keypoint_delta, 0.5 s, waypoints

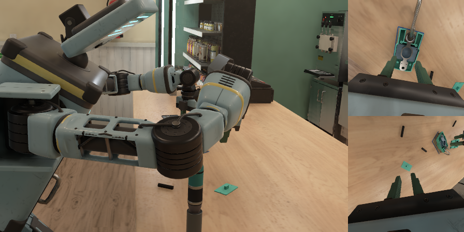R 148 338 1082, -5 86 51, -9 -51 85, 26. L 70 460 1576, 1 100 2, 68 1 -73, 50. Base. Camera 578, 1 26 97, 100 -2 0

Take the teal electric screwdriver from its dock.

R500500501500500500500500500 L500500501 B501532500
